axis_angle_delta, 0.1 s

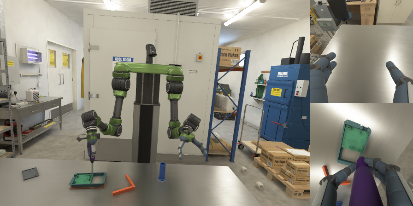R 500 -320 922, -3 -1 -100, -87 -49 3, 17, tips 0 -17 144, 12 15 146, -12 19 146. L 632 265 1013, 78 16 -60, 9 -99 -14, 118, tips 0 68 145, 12 -67 146, -12 -67 147. Base. Camera 1473 0 1433, -98 5 -17, 4 100 6

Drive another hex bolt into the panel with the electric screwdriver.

right position: 0.0 0.0 -0.4; rotation: 0.94 0.25 -0.24 0.2; gripper: 0.3; thumb: 0.0 2.7 -1.4; index: 0.0 -2.1 -1.0; middle: 0.0 -2.4 -1.0
left position: 0.0 0.0 0.0; gripper: 11.8; thumb: 0.0 0.0 0.0; index: 0.0 0.1 0.0; middle: 0.0 0.1 0.0
base: 0.0 0.0 0.0
